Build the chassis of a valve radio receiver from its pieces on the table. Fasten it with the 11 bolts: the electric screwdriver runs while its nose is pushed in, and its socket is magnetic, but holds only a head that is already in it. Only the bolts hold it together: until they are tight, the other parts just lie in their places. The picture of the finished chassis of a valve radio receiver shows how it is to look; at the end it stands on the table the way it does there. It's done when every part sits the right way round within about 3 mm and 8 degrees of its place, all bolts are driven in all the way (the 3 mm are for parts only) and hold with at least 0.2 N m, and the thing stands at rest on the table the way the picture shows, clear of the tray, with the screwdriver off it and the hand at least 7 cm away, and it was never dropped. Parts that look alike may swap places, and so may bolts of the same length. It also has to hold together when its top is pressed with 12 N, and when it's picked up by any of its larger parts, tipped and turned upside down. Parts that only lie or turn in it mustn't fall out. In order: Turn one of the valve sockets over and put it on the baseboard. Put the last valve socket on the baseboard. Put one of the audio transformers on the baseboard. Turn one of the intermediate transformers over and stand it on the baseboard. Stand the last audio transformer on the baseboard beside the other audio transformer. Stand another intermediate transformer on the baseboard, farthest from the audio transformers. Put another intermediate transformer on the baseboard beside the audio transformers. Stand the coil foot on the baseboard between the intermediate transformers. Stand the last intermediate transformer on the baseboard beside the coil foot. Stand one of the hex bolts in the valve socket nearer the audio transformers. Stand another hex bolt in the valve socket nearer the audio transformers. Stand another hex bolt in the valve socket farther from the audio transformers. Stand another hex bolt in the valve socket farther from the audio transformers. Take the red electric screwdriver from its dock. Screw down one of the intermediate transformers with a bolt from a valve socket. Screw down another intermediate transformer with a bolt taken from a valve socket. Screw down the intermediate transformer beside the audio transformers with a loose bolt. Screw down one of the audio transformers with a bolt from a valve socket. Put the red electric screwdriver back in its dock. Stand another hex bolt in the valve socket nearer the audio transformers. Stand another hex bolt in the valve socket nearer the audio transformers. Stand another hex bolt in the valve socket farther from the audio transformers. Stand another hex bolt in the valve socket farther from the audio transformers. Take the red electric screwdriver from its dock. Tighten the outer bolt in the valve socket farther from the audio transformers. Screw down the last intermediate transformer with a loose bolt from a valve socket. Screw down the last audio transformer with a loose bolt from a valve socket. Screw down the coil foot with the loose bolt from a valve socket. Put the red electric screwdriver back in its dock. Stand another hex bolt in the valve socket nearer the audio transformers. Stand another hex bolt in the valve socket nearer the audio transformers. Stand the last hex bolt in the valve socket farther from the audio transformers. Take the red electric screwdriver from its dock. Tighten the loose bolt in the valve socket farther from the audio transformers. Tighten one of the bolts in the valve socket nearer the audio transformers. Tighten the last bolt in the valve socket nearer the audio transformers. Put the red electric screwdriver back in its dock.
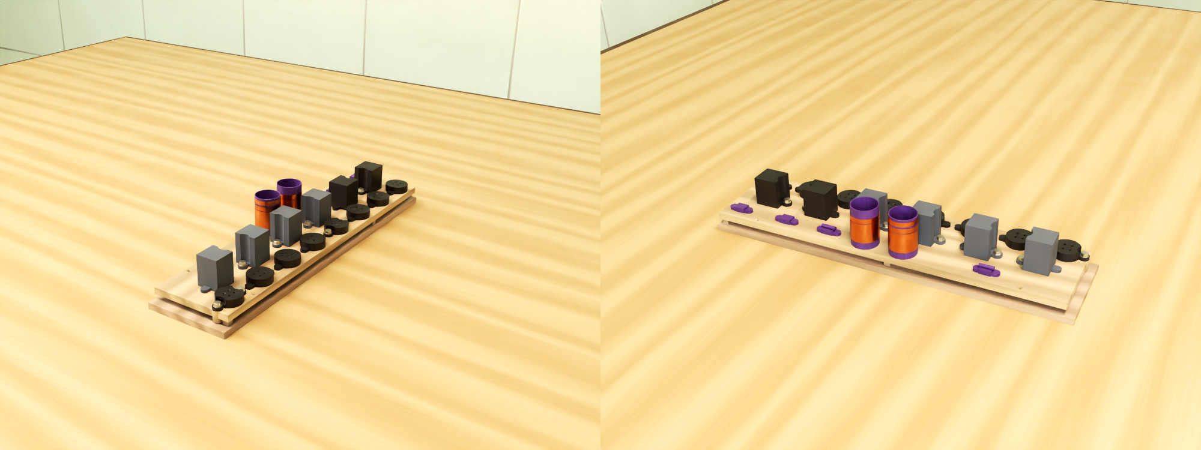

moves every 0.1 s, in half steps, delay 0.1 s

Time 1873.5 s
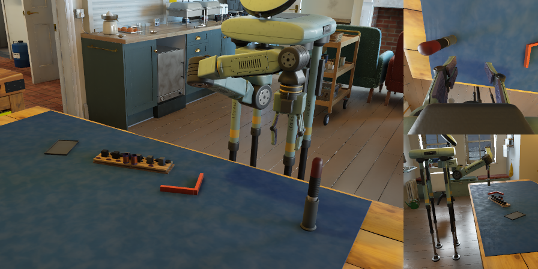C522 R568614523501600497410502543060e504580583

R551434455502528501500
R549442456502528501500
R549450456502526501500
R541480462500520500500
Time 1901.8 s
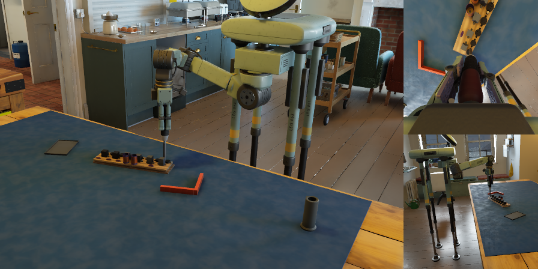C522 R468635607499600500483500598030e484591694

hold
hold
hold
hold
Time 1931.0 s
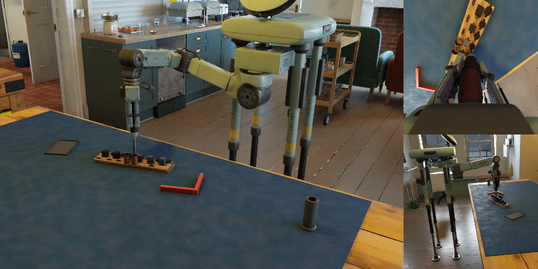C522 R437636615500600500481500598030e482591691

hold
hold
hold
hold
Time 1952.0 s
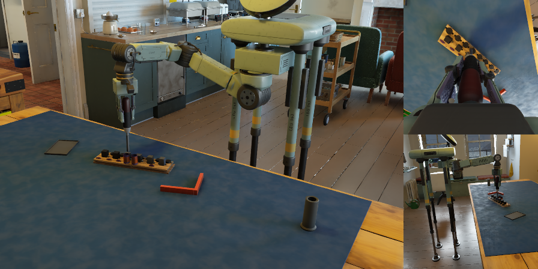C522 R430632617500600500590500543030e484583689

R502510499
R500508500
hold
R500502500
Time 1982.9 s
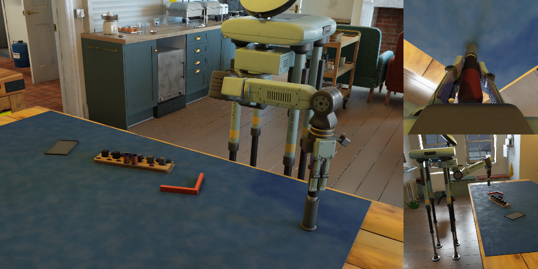C522 R586641507500600500485500599030e521587569

hold
hold
hold
R500486500
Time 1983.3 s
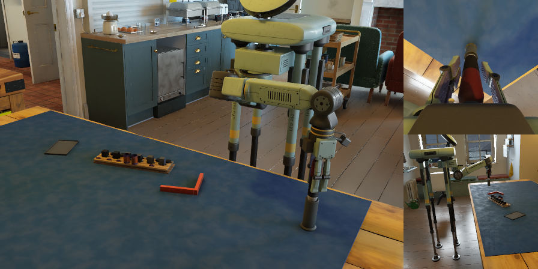C522 R586641506500600500485500599044e521587569

R502470499
R502444499
R500424500
R499414498
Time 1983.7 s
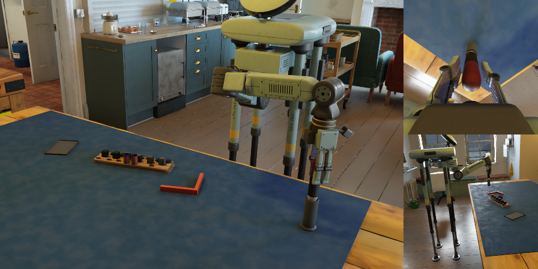C522 R586632506500600500485500599044e522584570

R499418498
R499438498
R498458499
R498480499
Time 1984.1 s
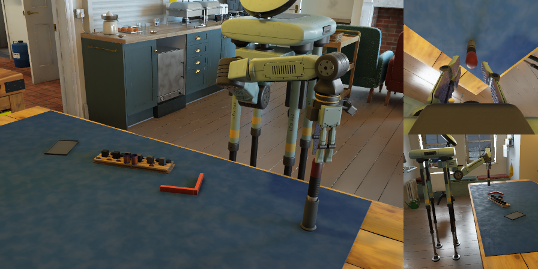C522 R586616506500600500485500599044e527577571

hold
hold
hold
hold
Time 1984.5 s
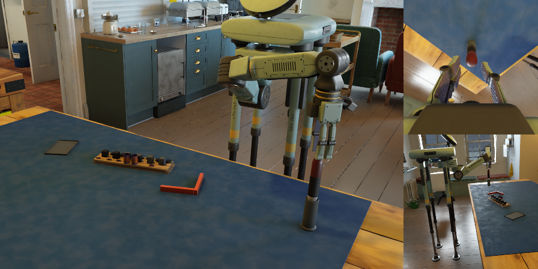C522 R586614506500600500485500599044e527576571

hold
hold
hold
hold
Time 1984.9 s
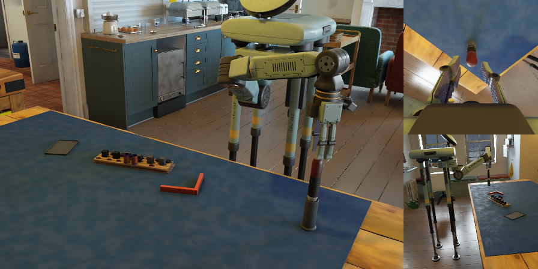C522 R586614506500600500485500599044e527576571

hold
hold
hold
hold
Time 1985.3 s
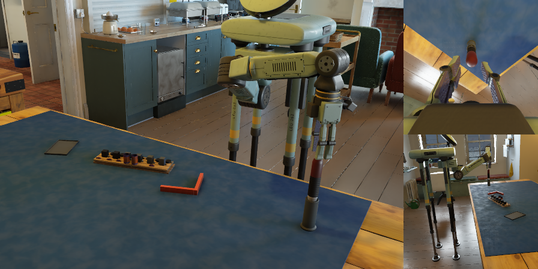C522 R586614506500600500485500599044e527576571

done
